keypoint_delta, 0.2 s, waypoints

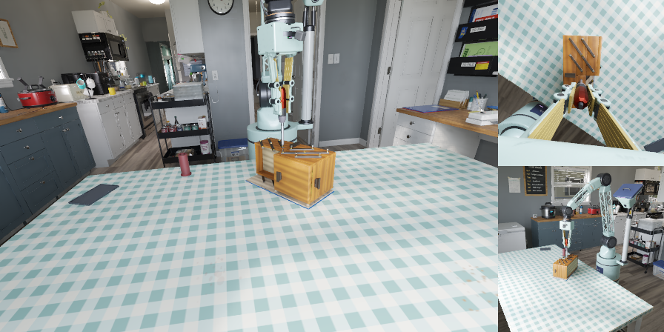R 103 134 808, 2 100 0, -81 1 -59, 27. Base. Camera 430, -2 39 92, 100 6 0

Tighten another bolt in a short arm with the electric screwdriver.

R500504500478500485521500516
